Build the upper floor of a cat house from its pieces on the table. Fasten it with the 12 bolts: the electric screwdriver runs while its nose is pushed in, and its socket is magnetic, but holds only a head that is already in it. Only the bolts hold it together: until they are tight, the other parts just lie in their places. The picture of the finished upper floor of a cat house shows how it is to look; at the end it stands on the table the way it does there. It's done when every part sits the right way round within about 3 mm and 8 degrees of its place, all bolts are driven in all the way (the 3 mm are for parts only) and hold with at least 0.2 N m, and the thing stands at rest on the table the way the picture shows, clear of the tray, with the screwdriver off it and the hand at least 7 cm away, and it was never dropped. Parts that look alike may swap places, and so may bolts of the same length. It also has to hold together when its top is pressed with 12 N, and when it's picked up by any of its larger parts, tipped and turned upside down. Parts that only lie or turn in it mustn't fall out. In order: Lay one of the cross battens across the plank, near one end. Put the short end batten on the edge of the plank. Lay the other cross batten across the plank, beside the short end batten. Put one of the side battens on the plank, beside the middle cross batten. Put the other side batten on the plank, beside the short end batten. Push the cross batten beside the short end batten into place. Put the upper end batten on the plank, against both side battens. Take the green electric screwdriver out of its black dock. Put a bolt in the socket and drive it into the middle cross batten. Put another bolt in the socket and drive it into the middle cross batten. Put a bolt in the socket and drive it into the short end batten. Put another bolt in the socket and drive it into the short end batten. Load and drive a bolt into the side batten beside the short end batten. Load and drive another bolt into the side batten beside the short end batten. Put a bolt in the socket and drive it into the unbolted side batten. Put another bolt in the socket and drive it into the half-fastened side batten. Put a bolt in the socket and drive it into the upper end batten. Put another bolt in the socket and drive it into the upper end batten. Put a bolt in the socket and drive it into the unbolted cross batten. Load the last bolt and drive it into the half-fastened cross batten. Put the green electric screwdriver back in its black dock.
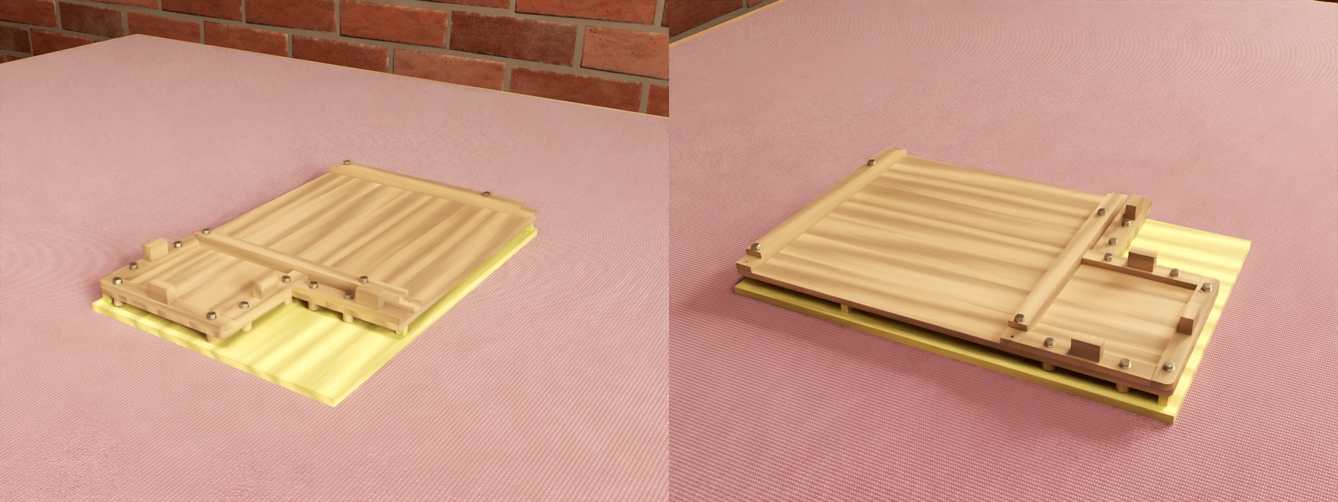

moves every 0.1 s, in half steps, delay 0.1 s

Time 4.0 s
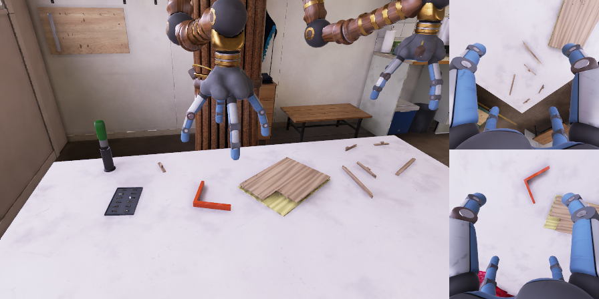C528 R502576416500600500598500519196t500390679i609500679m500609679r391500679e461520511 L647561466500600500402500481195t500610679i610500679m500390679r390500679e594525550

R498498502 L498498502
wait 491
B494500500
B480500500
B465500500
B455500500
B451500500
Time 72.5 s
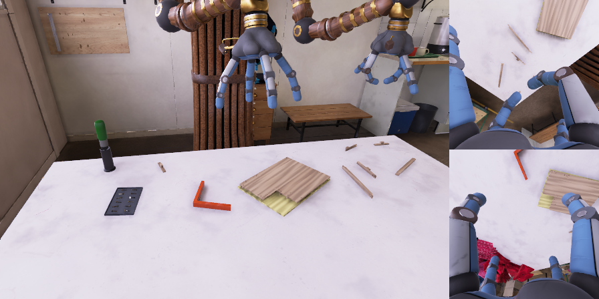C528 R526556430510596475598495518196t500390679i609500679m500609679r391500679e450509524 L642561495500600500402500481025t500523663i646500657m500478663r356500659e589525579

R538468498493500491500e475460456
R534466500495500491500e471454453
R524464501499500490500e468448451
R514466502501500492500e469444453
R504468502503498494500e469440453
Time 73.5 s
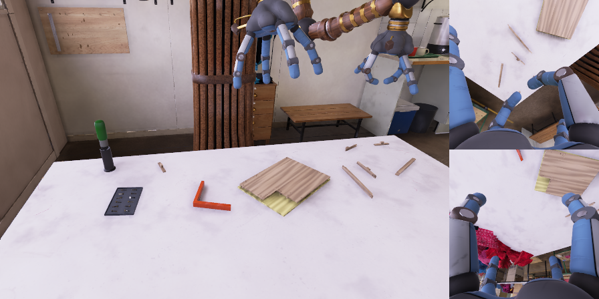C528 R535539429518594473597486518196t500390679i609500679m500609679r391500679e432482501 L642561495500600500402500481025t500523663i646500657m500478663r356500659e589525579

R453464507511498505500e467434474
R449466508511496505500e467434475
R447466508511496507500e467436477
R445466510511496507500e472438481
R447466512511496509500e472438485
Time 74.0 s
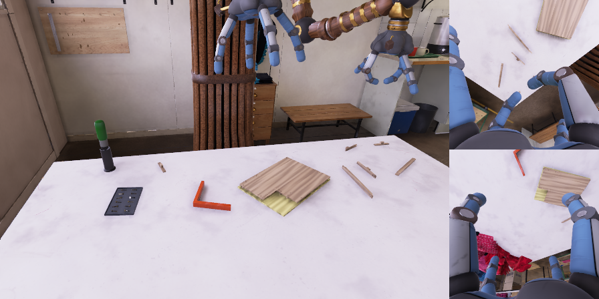C528 R522531431514597480598489519196t500390679i609500679m500609679r391500679e420465495 L642561495500600500402500481025t500523663i646500657m500478663r356500659e589525579

R445468514513498509500e474440487
R447470516513498507500e477446491
R449470514511498507500e479450492
R453474515509498507500e483452494
R455476515509500507500e485458496
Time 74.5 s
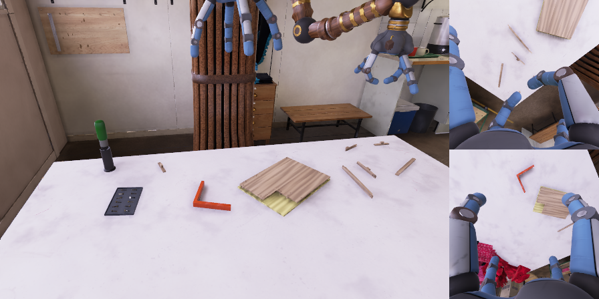C528 R507523435508599490598494520196t500390679i609500679m500609679r391500679e410449493 L642561495500600500402500481025t500523663i646500657m500478663r356500659e589525579

R459478515509500507500e487460495
R465482514509500505500e490466497
R469482511507500505500
R473486511507500505500e496476498
R479490512
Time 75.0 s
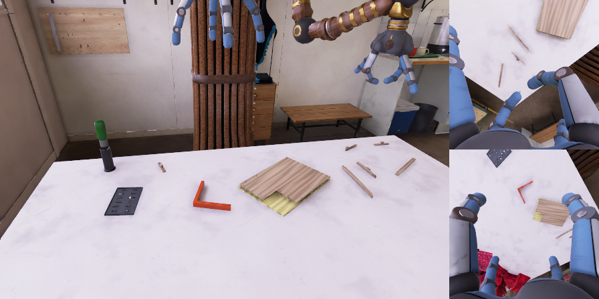C528 R496518438502600497598499520196t500390679i609500679m500609679r391500679e404439493 L642561495500600500402500481025t500523663i646500657m500478663r356500659e589524579

R483490508504500502500e500484498
R489494507
R494496505
hold
hold
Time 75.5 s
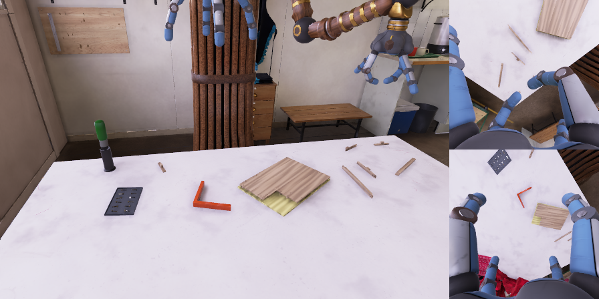C528 R492516440501600500598499520196t500390679i609500679m500609679r391500679e402435493 L641561495500600500402500481025t500523663i646500657m500478663r356500659e589524579

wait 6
L500498500
L500496496498502500500
L499492488496504500500
L500488480496506500500
L501484474494508499500e520492484
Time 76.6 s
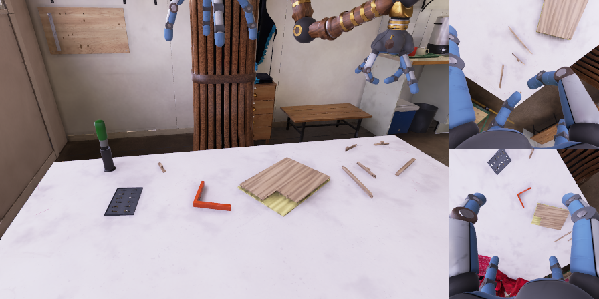C528 R492516440501600500598499520196t500390679i609500679m500609679r391500679e402435493 L641561493500600499402500482025t500523663i646500657m500478663r356500659e589524578

L502478466492510499500
L502474462490512499500e526486481
L501472454490514499500
L503470451488516499500e532482478
L500468450488518499500e538480480
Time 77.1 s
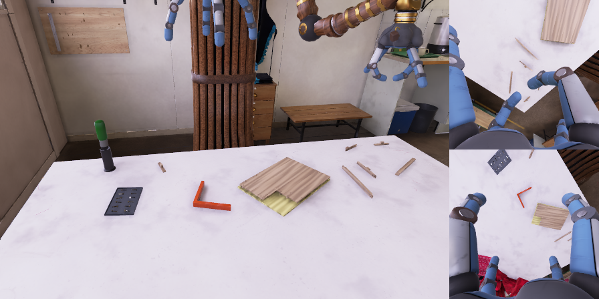C528 R492516440501600500598499520196t500390679i609500679m500609679r391500679e402435493 L642555482501600492400500492025t500523663i646500657m500478663r356500659e594521574

L506464449488518497500e542478479
L506462449488520497500e544474479
L509464451488522497500e546472483
L511464453487522495500e551470484
L513466458489522495500e555468486
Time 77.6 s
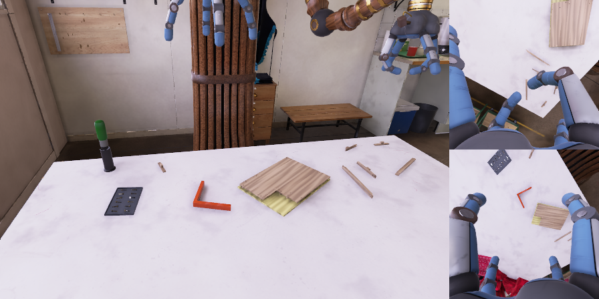C528 R492516440501600500598499520196t500390679i609500679m500609679r391500679e402435493 L643546466500598482401503512025t500523663i646500657m500478663r356500660e606515569

L514468464492522497500e557464490
L519472470492522497500e560462493
L523476475493522495500e562462497
L526482483495522494500e564460501
L527486491496522496500e565456507
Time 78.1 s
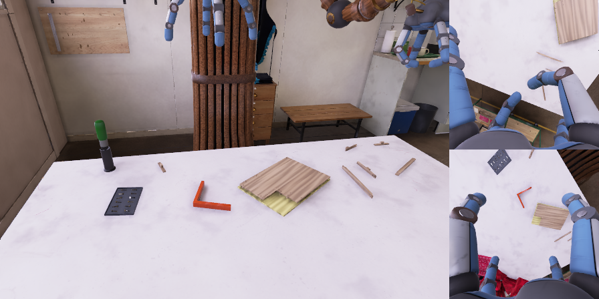C528 R492516440501600500598499520196t500390679i609500679m500609679r391500679e402435493 L648538456501597475406509532025t500523663i646500657m500478663r356500660e621506568

L530490499498522496500e565454509
L535494504500522496500e566452511
L537496510502522496500e566448513
L538498518504522496500e564444515
L539502524504520496500e560444517
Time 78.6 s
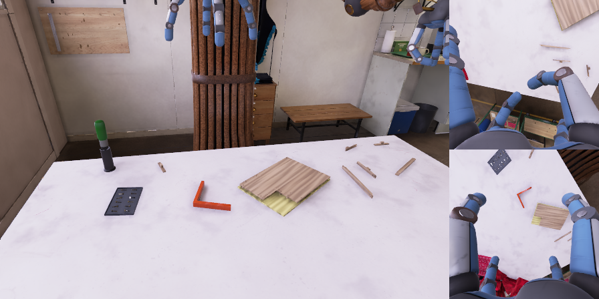C528 R492516440501600500598499520196t500390679i609500679m500609679r391500679e402435493 L657536454501597475416514552025t500523663i646500657m500478663r356500660e639494572

L542504532506520495500e557444520
L545506539506520497500e555442522
L548510547508516499500e551442524
L550514553510514499500e547444523
L553516559510512499500e541446524
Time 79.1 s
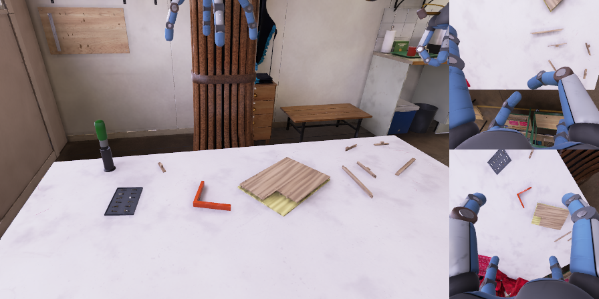C528 R492516440501600500598499520196t500390679i609500679m500609679r391500679e402435493 L670539464501598481427514567025t500523663i646500657m500478663r356500660e656480581

L553516564510510499500e537448526
L554516566510508499500e533450526
L552516569510506501500e529454523
L550514569510504501500e525456521
L546514567508502501500e520460520
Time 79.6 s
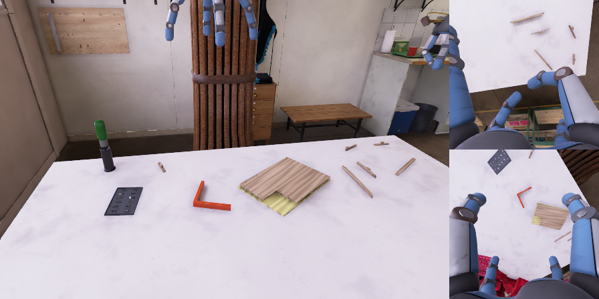C528 R492516440501600500598499520196t500390679i609500679m500609679r391500679e402435493 L686545481501599490434508575025t500523663i646500657m500478663r356500660e666466592

L541512564508502501500e516466516
L537508558508500501500e513470513
L532506553506500499500e511474511
L527506545506500499500e509478507
L520504538
